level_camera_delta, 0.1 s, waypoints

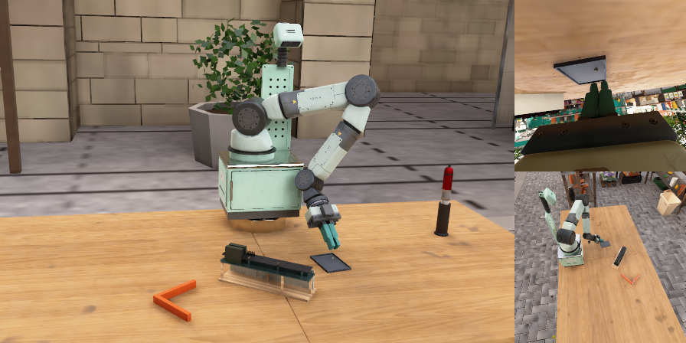R 247 645 1572, 30 65 -70, 92 0 39, 6. Camera 693, 1 26 97, 100 -3 0

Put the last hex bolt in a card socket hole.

R498512501499500500502
